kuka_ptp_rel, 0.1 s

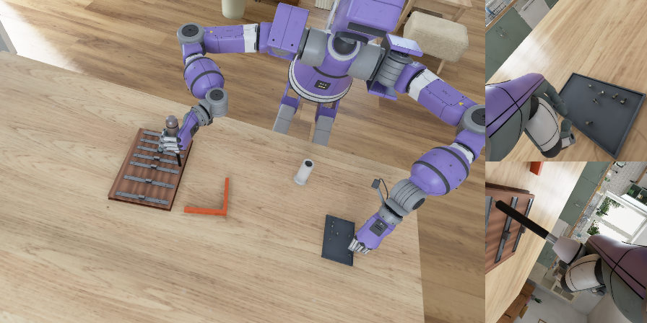R joints 79 78 -53 121 -3 -71 2, 567 -462 177, 37 -92 -16, 92 38 -6, 0, tips 36 64 102, 20 37 69, 6 36 69, -9 32 63. L joints 138 48 -123 93 85 -35 20, 609 203 24, -5 5 -100, -88 48 7, 1, tips 18 -35 106, 18 -59 108, 6 -44 74, -10 -40 66. Torso joints 291. Base. Camera 1077 -156 902, -59 -5 -81, -26 96 13

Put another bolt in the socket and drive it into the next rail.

R: PTP_REL {A1 -0.53, A2 0.00, A3 -0.34, A4 0.01, A5 -1.56, A6 -0.95, A7 0.46}
L: PTP_REL {A1 -0.57, A2 1.63, A3 0.24, A4 1.25, A5 -2.03, A6 2.54, A7 1.01}
L: GRIP(1.3)
